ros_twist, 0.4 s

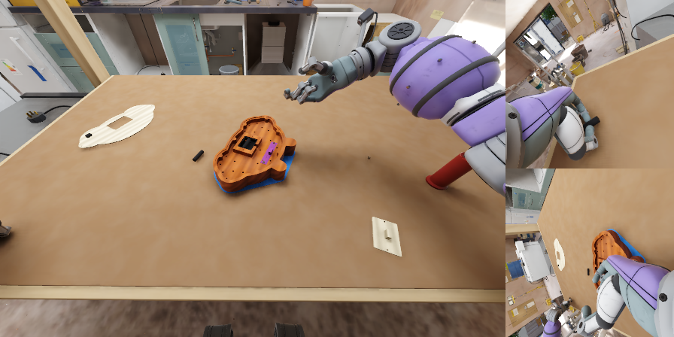R 600 -85 974, -43 89 14, 38 31 -87, 31, tips 16 15 107, 16 79 108, 7 43 74, -10 40 66. L 323 565 757, 1 0 -100, 42 -91 0, 1, tips 18 -34 106, 18 -57 108, 6 -44 65, -10 -42 58. Base. Head 0 50. Camera 204 0 1145, 64 0 -77, 0 -100 0

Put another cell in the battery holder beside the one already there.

right_twist: {linear: {x: 0.000, y: 0.000, z: 0.000}, angular: {x: 0.00, y: 0.00, z: 0.00}}
right_gripper: {position: 0.031}
right_thumb: {thumb_x: 0.000, thumb_y: 0.000, thumb_z: 0.000}
right_index: {index_x: 0.000, index_y: 0.000, index_z: 0.000}
right_middle: {middle_x: 0.000, middle_y: 0.000, middle_z: 0.000}
right_ring: {ring_x: 0.000, ring_y: 0.000, ring_z: 0.000}
left_twist: {linear: {x: 0.016, y: -0.002, z: 0.081}, angular: {x: 0.03, y: -0.01, z: -0.02}}
left_gripper: {position: 0.000}
left_thumb: {thumb_x: 0.000, thumb_y: 0.000, thumb_z: 0.000}
left_index: {index_x: 0.000, index_y: 0.000, index_z: 0.000}
left_middle: {middle_x: 0.000, middle_y: 0.000, middle_z: 0.000}
left_ring: {ring_x: 0.000, ring_y: 0.000, ring_z: 0.000}
cmd_vel: {linear: {x: 0.000, y: 0.000}, angular: {z: 0.000}}
head: {pan: 0.00, tilt: 0.00}
